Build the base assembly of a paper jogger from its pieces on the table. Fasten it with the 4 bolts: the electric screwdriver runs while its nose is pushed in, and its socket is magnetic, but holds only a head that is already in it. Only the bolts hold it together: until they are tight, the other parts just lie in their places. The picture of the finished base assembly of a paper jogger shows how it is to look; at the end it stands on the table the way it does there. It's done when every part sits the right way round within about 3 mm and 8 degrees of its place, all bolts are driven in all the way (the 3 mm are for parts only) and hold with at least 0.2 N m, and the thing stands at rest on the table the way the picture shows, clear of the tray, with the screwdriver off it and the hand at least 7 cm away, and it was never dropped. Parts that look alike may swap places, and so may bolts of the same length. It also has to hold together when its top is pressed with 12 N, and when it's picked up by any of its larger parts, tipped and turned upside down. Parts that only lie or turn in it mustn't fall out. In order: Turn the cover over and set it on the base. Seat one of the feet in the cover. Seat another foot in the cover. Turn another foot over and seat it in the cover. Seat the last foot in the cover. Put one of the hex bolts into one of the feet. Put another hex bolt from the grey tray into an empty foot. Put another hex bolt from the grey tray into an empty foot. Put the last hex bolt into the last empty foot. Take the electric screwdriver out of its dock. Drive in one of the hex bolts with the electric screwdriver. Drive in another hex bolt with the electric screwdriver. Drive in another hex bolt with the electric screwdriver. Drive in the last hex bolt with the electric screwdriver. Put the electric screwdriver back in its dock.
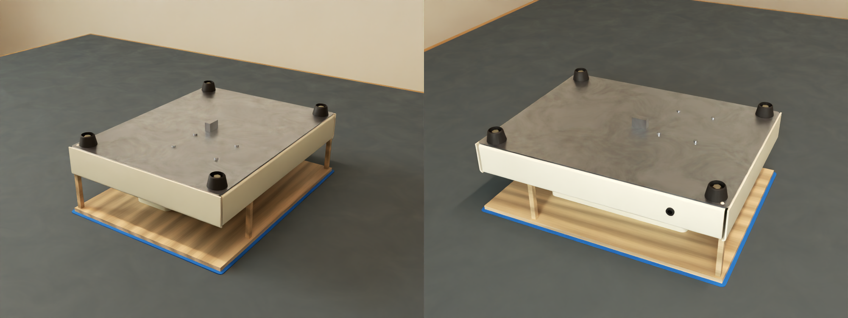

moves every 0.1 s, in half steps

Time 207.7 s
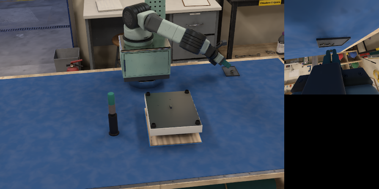C532 R612747720571566526466500594008e549672639

R457484405498492507500
R456484412496492511500
R454482413495492512500
R450482411493492514500
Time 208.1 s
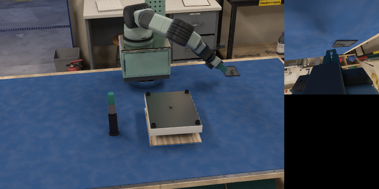C532 R601743701564572528460500592008e534656627

R446482412492492518500
R443482415490492522500
R440482412488492523500
R438484413487492527500
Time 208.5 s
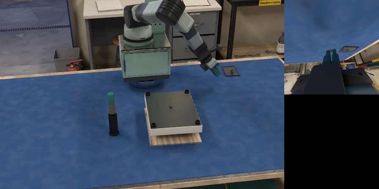C532 R588739682550583525455500589008e523632627

R435484416482490531500
R433484416479490537500
R431482417476490539500
R432478418474490541500
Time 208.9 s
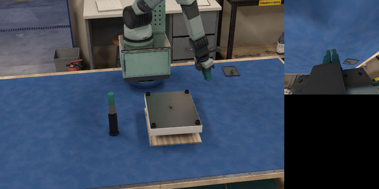C532 R573736664525596514448501586008e529605649

R436476423473492542500e569444641
R436476426471492543500
R435480427468492546500
R436478429464492547500
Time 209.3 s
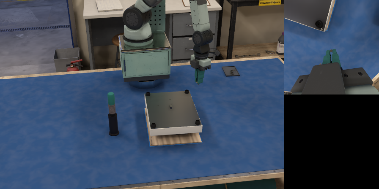C532 R559731648493600494443501582008e543598676

R438476432464492547500
R444478438464492544500
R456486448469492537500
R469496461477494528500
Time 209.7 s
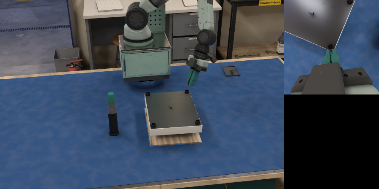C532 R547727636465589472439502579008e557605695

R483508477486496517500
R493516492
hold
R501504502498500501500
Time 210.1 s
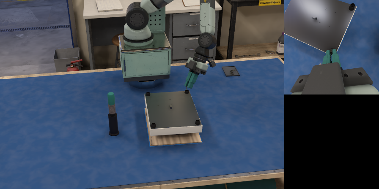C532 R545729634461586468438502579008e562612699

hold
hold
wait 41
R499502498503500500500
R499504498507500502500
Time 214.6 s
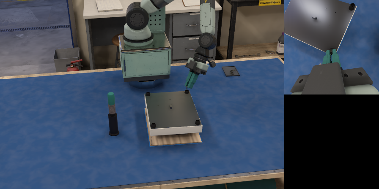C532 R545730634461586468438501579008e562612699

R500504500507500505500
R502504499
R500506500
R500506500
